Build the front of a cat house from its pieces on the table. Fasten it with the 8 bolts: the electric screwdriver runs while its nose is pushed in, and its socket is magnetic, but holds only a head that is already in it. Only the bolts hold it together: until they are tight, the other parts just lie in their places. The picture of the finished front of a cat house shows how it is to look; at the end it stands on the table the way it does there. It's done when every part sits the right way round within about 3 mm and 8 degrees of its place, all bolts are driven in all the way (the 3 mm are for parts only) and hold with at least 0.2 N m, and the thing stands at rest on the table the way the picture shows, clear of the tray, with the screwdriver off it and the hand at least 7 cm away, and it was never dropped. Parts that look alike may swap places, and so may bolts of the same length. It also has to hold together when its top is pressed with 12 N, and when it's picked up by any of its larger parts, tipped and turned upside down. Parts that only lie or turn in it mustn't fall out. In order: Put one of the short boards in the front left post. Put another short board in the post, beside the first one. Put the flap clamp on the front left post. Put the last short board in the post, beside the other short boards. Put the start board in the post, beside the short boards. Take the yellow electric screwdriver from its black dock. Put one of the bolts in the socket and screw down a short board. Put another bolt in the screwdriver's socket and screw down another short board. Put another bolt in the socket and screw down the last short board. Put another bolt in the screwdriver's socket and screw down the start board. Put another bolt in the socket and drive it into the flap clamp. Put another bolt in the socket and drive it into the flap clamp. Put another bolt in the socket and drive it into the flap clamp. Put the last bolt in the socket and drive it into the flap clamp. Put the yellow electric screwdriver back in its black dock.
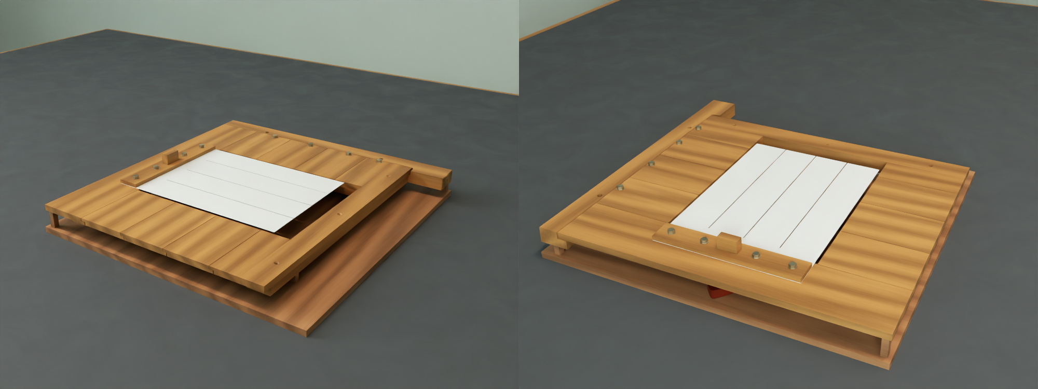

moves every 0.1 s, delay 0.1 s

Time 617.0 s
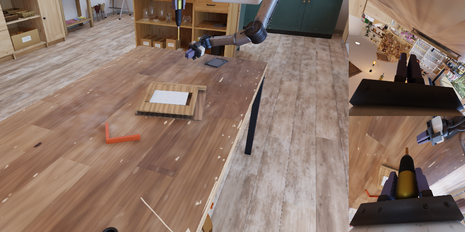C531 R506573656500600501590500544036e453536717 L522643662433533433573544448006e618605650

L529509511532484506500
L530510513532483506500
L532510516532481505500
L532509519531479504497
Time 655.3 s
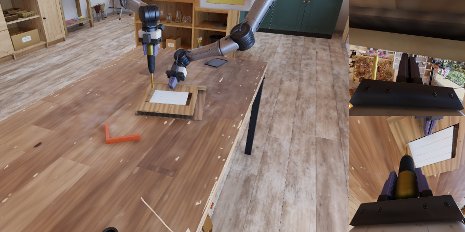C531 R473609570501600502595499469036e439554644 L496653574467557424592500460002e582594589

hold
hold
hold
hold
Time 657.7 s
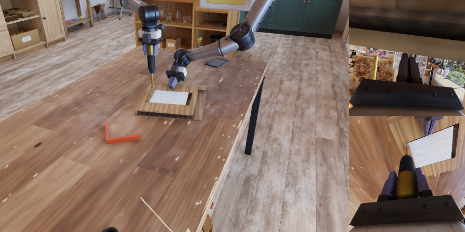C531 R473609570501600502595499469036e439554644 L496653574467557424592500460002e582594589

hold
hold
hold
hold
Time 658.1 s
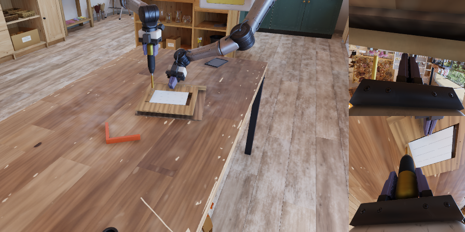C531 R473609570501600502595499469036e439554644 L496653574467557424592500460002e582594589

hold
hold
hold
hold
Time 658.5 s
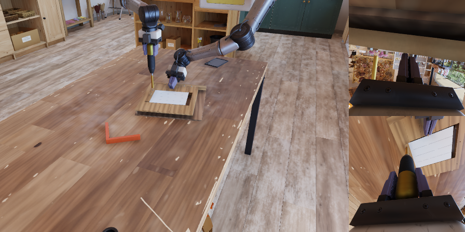C531 R473609570501600502595499469036e439554644 L496653574467557424592500460002e582594589

hold
R500498500
R501493500 L501498500
R504487500500499500500 L502493500
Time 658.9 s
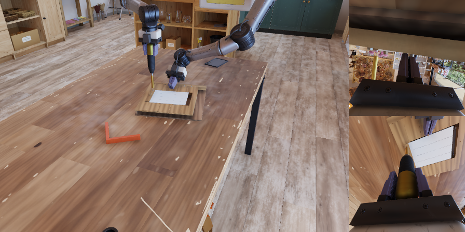C531 R473608570501600502595499469036e439554644 L496653574467557425592500460002e583594589

R513481502500497500500 L507485500498500501500
R524478503500495500500 L515480500496500502500
R536479503500493500500 L527479502494500502500
R545483505500491500500e509492484 L537481503492499503500e526495480
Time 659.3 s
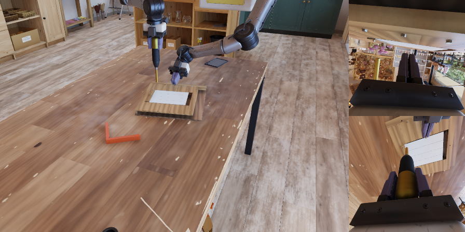C531 R483599571501600502597500476036e440551641 L503645575466552422592500460002e589592583

R550483506500490500500 L543485503491499504500
R551481506500490500500 L544487504490499504500
R550480505500491499500 L546489504489499504500
R548481505500491500500 L547491504489500505500
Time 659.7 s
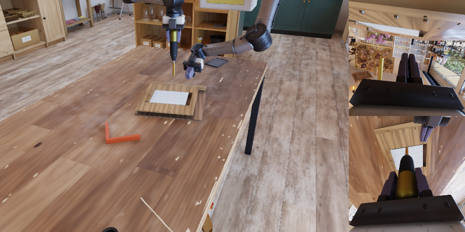C531 R505592574501600502600499490036e447548631 L522639577464538415592500461002e602591576

R549482506500490500500 L546493505489500505500
R550483506500491500500 L546495506489499504500e532507497
R551482506500491500500 L547499506489499504500e542517505
R551482505501490500500 L549503507489499504500e553524514
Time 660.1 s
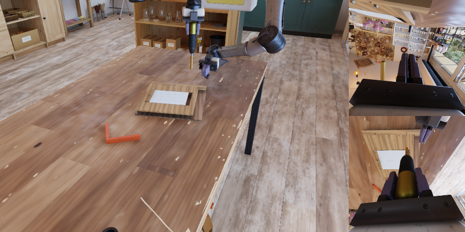C531 R527584577500600502600500504036e458545620 L543637579463522410592500462002e618595575

R550482506500490499500 L548506507490499504500e555525520
R547482507500491499500 L542506507491500504500e551521522
R545481507500491500500 L530505506492500503500e540516520
R545482506500491500500 L519503503494500502500e526511516
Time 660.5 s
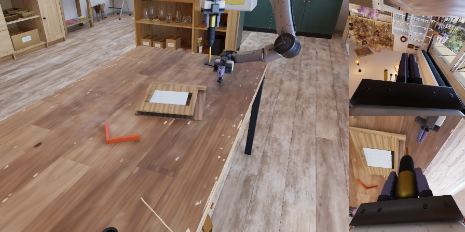C531 R548577581500600502598500519036e472541609 L561639583462508408593500462002e640604583

R539488505500492500500 L509501501
R531498505500494500500
R519510503500496500500
R509519502
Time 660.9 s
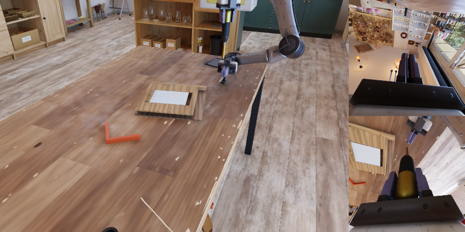C531 R562576583500600502596500528036e484540603 L563639583462505408593500462002e643605585

R503518501
R501512500
R500506500
hold
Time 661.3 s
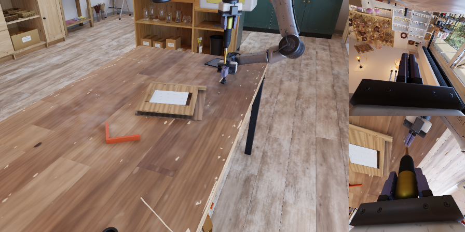C531 R563582583500600502596500529036e484544603 L563639583462505408593500462002e643605585

hold
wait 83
R500500500
R500503500
R500507500
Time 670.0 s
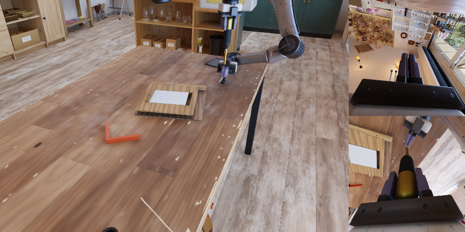C531 R563583583500600502596500529036e484544603 L563639583462505408593500462002e643605585

R499510500
R498511500
R498509501
R500506501
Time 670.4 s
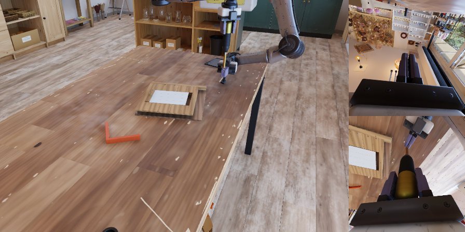C531 R563588584500600502596500529036e484547604 L563639583462505408593500462002e643605585

R501503500
R500502500
R499502500
R499502500
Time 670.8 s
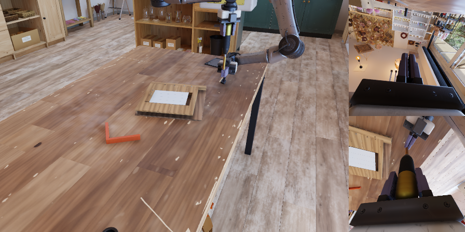C531 R563590584500600502596499529036e483548604 L563639583462505408593499462002e643605585

R500502500
R501502500500492500500
R500502500500472500500
R500501501500456500500
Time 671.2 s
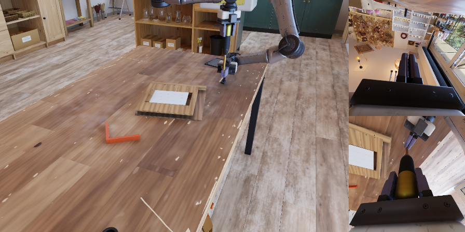C531 R563590584500600502588499547036e484548604 L563639583462505408593499462000e643605585

R500501501500451500500
R500500501500452501500
R500500501500457500500
R500500500500473500500
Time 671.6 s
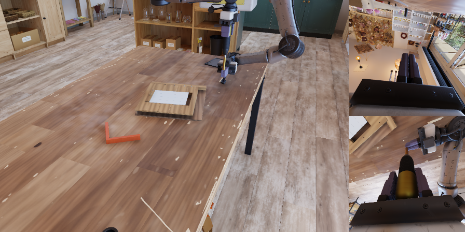C531 R563591584499600501537500593036e483546604 L563639583462505408593500462001e643605585

R500500499500503500500
R500500499500529500500
R499500499500543500500
R499500499500549500500 L500499500
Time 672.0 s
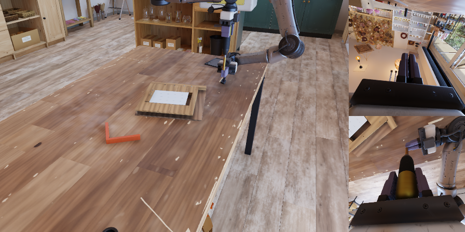C531 R563591584499600501564499577036e483547604 L563639583462505408593500462001e643605585

R500500500500550501500
R500500500500550501500
R500499500500550500500
R500499499500549500500
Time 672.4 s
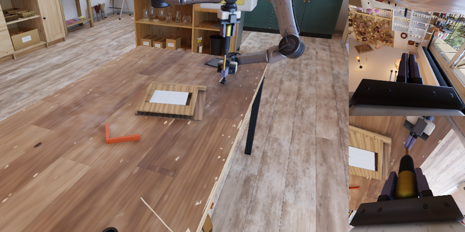C531 R563591584500600502599499511036e483549604 L563639583462505408593500462001e643605585

R501500499501545500500
R501500500500535500500
R501500500500519500500
R500500500
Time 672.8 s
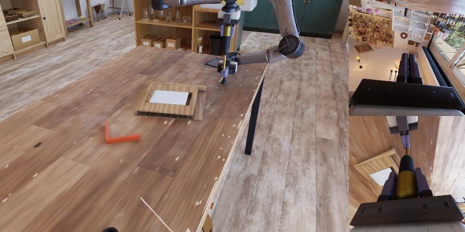C531 R563591584501600502592500461036e484551604 L563639583462505408593500462001e643605585

hold
hold
hold
hold
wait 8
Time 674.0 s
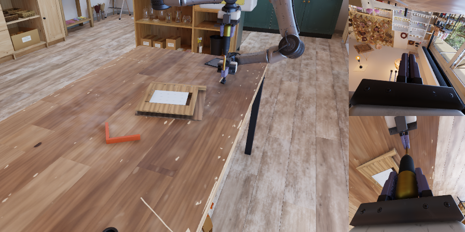C531 R563591584501600502592500461036e484551604 L563639583462505407593500462001e643605585

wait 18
R500499500 L500500499500500500512
Le503502503
R500498500 L500499500
L500499500e505504506
R500498500
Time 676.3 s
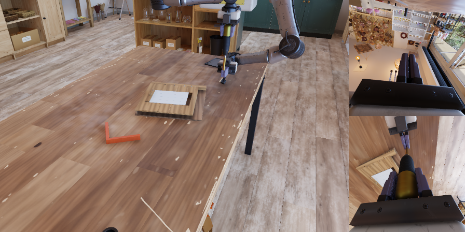C531 R563591584501600502592500461036e484551604 L563639583462505408593500462010e644606587

Le504503505
hold
R500494499
R499489499
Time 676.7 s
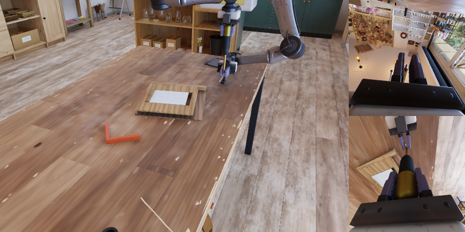C531 R563590584501600502592500461036e484551604 L563639583462505407593500462013e645607588

R496483498500501500500 L502499505
R492481497500502500500 L504498511e505506509
R480485496500504500500 L505499514
R467493495500507500500 L505500513e508507512
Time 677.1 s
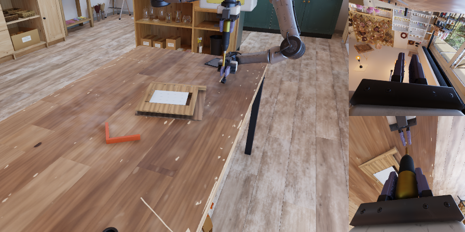C531 R560584583501600502591500459036e480547605 L564638586462505407593500462013e647608591

R457500492500509500500 L502499507
R452505490500510500500 L501500502
R450507489500511500500
R450508488500511500500
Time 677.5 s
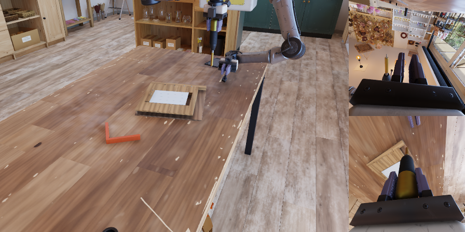C531 R541585579502600502584500446036e465548614 L565638589462505407593500462013e649609593

R451509488500510500500
R451510489500510500500
R451509490500511500500
R449509490500511501500
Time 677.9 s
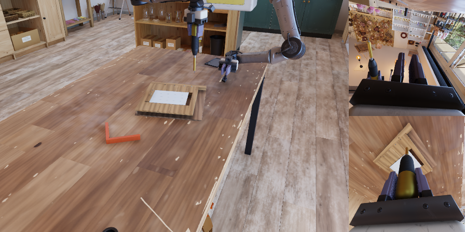C531 R519589574502600502575499434036e453550625 L565638589462505407593500462013e649609593

R448510489499510501500
R447511488499510500500
R447509488500511500500e485498519
R449508489500511500500
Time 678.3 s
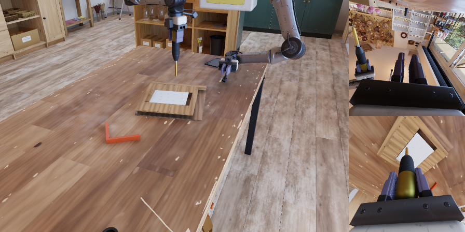C531 R496594568502600501563499422036e445550634 L565638589462505407593500462013e649609593

R453507488500510500500
R457509489500509501500
R467511491500507501500
R479514495500505500500
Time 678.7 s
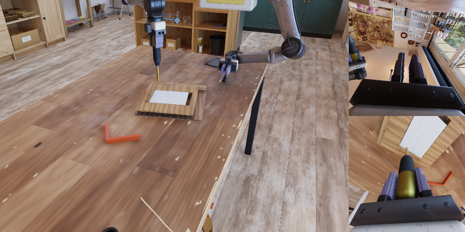C531 R476599563502600501551500414036e442551638 L565638589462505407593500462013e649609593

R490513498
R497510499
R500505499
R501501500
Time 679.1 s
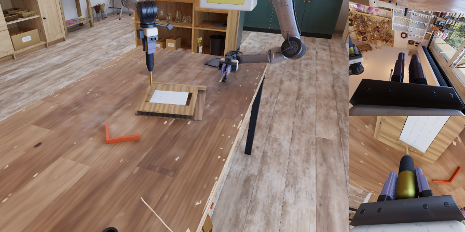C531 R472604562502600501548500412036e442553639 L565638589462505407593500462013e649609593

hold
hold
hold
hold
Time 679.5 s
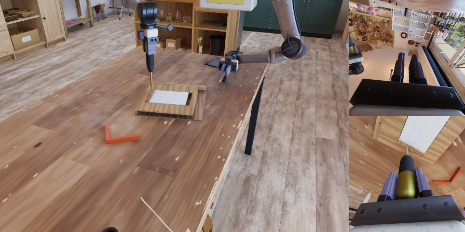C531 R472605562502600501548500412036e442553639 L565638589462505407593500462013e649609593

hold
hold
hold
hold
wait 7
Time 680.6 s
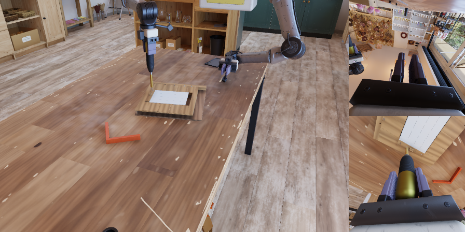C531 R472605562502600501548500412036e442553639 L565638589462505407593500462013e649609593

hold
hold
hold
hold
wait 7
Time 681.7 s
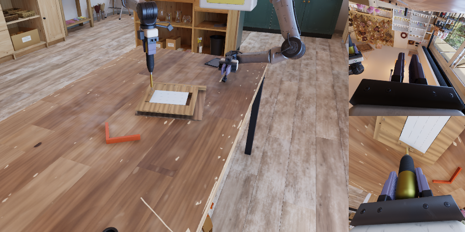C531 R472605562502600501548500412036e442553639 L565638589462505407593500462013e649609593

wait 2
R499500499
R499502499
R499505499
R498507500
R498507500
